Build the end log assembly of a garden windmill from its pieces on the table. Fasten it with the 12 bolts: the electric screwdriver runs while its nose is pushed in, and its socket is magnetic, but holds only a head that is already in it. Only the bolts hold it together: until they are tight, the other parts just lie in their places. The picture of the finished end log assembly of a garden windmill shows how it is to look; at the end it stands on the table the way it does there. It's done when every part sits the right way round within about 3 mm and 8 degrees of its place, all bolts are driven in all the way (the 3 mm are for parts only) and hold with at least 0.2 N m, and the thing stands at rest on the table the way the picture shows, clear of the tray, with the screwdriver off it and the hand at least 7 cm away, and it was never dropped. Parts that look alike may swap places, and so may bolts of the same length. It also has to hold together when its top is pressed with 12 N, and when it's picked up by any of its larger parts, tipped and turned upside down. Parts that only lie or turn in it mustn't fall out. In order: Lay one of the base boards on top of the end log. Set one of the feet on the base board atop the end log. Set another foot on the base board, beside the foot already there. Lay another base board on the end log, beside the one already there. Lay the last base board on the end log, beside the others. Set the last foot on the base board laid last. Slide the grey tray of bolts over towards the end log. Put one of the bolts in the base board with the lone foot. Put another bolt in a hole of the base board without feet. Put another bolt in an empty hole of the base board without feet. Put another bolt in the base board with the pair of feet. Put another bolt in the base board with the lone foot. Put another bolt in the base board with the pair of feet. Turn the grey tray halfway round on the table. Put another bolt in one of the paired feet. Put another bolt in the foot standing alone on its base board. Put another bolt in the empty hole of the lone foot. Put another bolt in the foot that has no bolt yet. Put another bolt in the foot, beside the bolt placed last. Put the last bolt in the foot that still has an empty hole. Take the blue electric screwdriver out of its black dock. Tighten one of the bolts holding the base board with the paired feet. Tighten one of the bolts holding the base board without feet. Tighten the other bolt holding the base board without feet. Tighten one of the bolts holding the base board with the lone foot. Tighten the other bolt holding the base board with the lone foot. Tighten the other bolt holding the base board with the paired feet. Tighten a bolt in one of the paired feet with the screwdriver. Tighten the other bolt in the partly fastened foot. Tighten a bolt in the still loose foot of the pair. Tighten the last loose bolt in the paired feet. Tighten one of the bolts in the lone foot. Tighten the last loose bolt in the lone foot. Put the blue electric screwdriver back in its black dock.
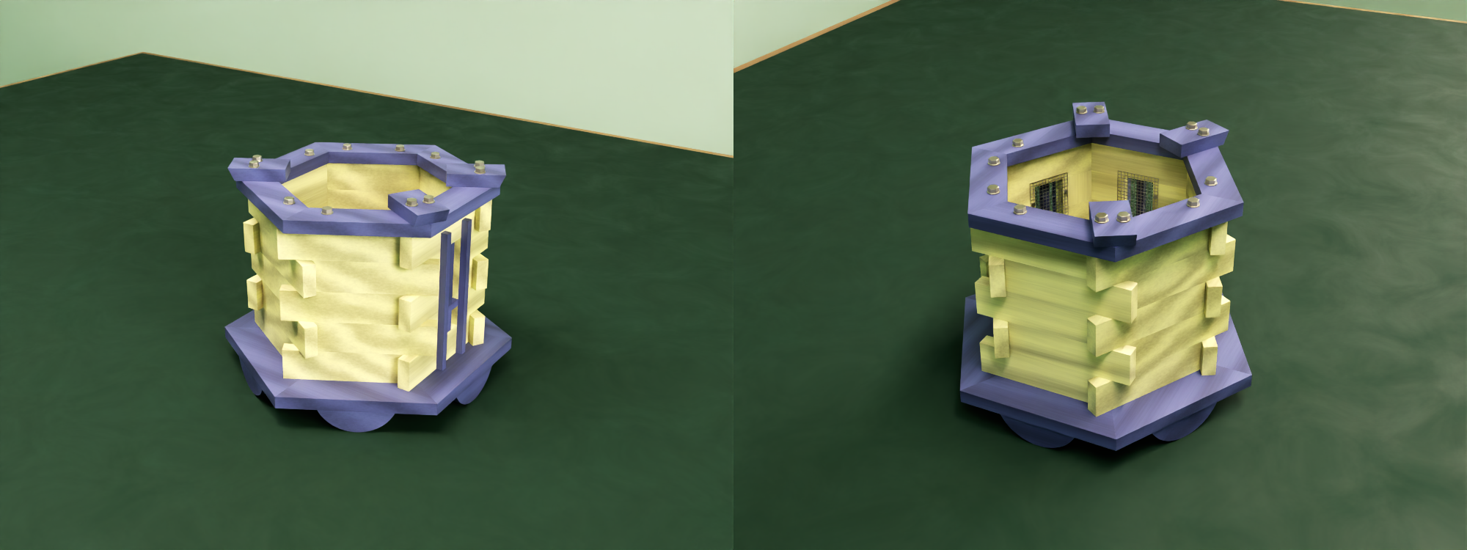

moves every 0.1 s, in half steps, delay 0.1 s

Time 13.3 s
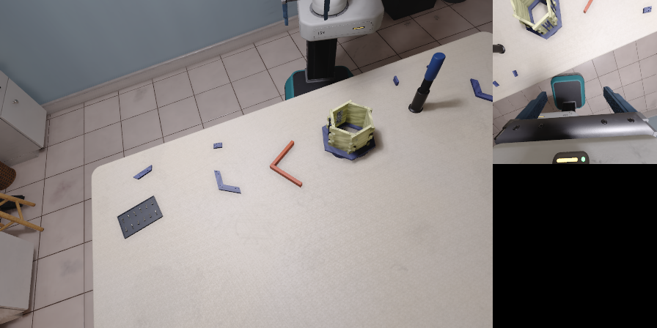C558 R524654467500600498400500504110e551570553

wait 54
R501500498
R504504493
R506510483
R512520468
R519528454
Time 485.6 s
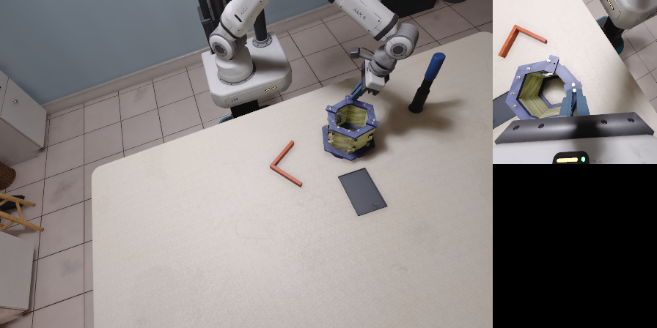C558 R554698421460591509518498598006e508602461

hold
hold
hold
R497502501
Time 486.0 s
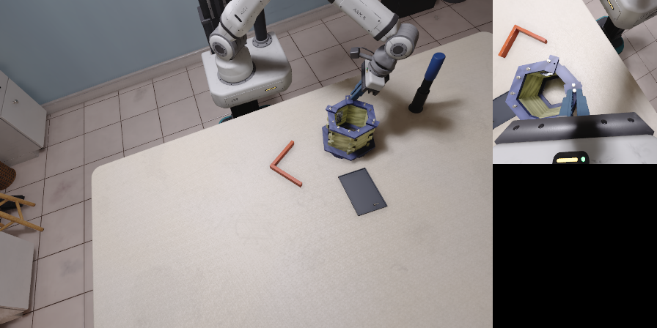C558 R554698421460591509518498598006e508602461

R497504501
R500502500500500500514
R500502500500500500506
hold
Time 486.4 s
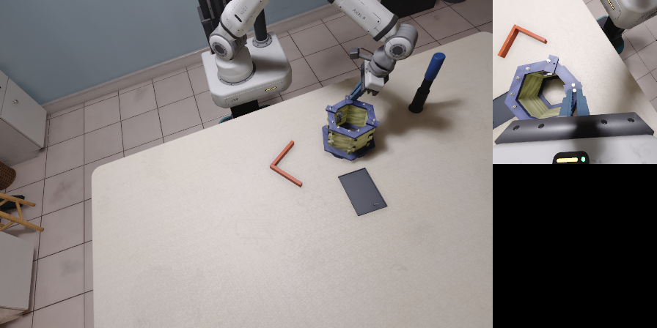C558 R554698421460591509518498598006e508602461

hold
hold
hold
hold
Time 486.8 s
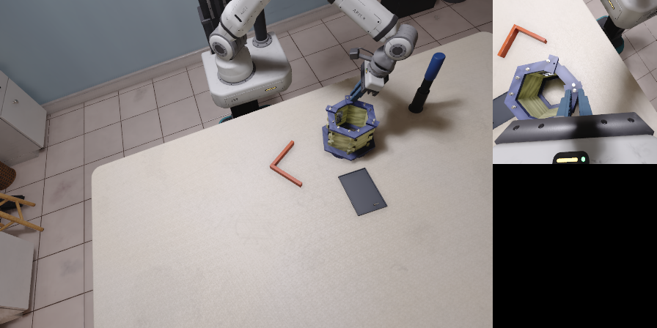C558 R554698421460591509518498598012e508602461

hold
hold
hold
hold
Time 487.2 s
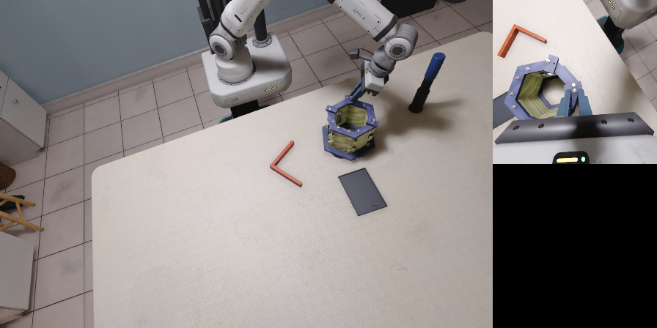C558 R554698421460591509518498598012e508602461

hold
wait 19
R500498500
R500496500
R500492500
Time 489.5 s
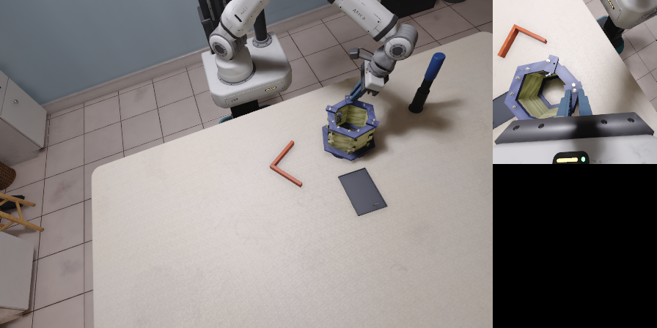C558 R554698421460591509518498598012e508602461

R500484496499500497500
R500478487501498494500
R500476473501496489500
R501476455500496482500
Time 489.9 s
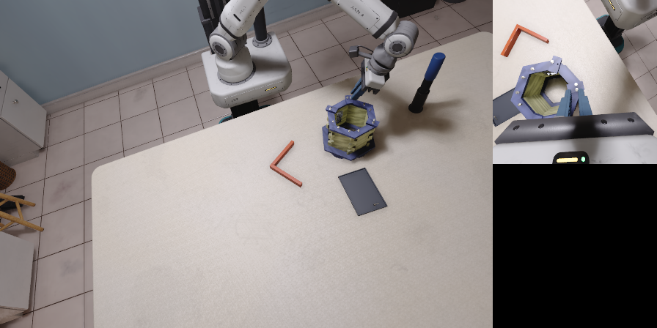C558 R554694418463593509516497599012e505601460

R501478433500494473500
R500480417501492467500
R504484405502490461500
R505486399501490458500
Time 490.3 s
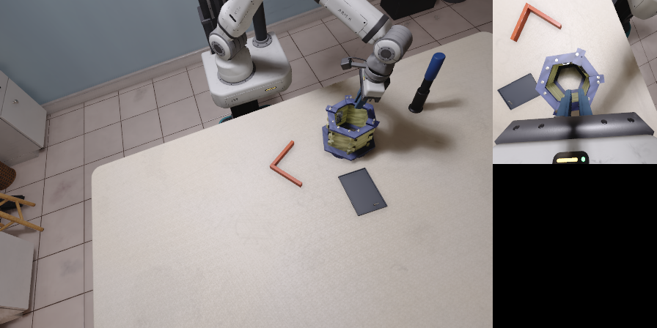C558 R554690402486599508509493599012e498599455

R505492399501490458500
R505504403501488458500
R504518410501488458500
R503532416502490456500
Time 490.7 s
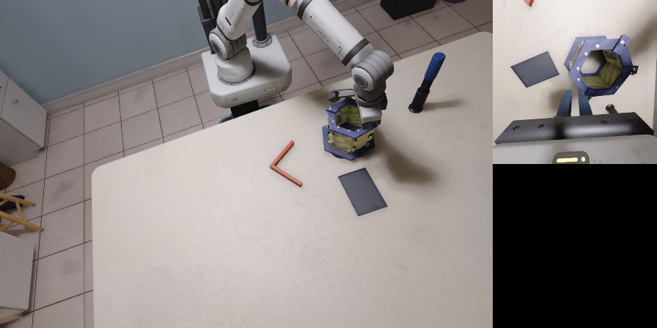C558 R555691381516598510498490599012e492601444

R505550421502490456500
R504564426501490458500
R505570429501490458500
R506572431502490456500
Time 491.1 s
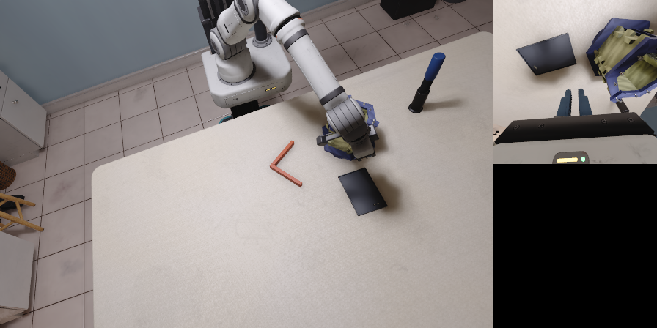C558 R556704364544589514487491599012e489611430

R506574431502490456500
R505572433501490458500
R503570437503490459500
R502566440502490461500
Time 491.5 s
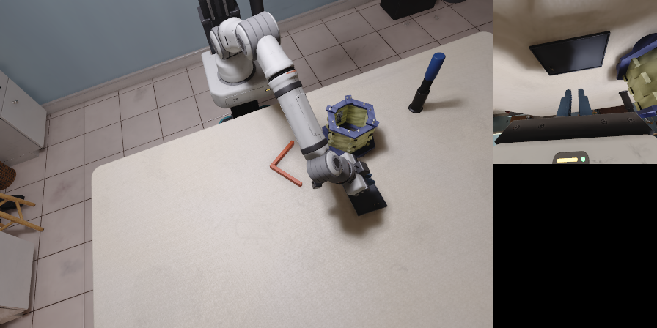C558 R558719349568571520477495597012e487630413

R502556449502492465500
R500542462500494473500
R499526475500496482500
R500516487501498489500
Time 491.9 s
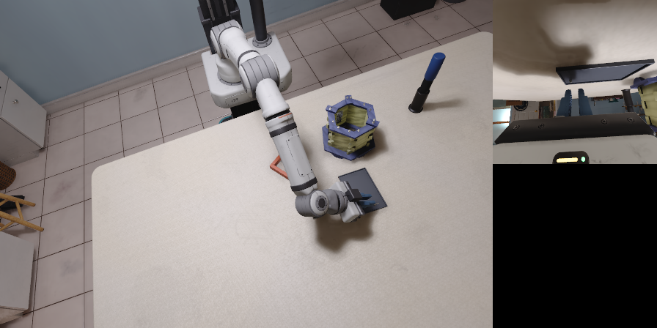C558 R558728340579556524472499596012e484649404

hold
R500500500
hold
hold
